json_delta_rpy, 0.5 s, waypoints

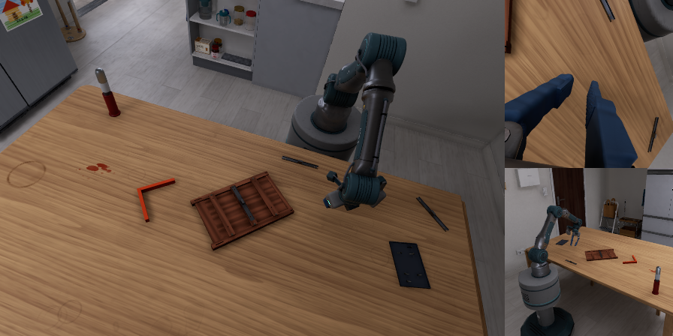R 508 82 82, -45 -1 -89, -58 76 28, 27. Base. Camera 1110 -99 887, -60 -13 -79, -32 94 9

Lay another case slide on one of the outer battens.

{"arm": {"position": {"x": -40.3, "y": 114.4, "z": -1.1}, "rotation": {"roll": -1.9, "pitch": 0.2, "yaw": 30.7}}}
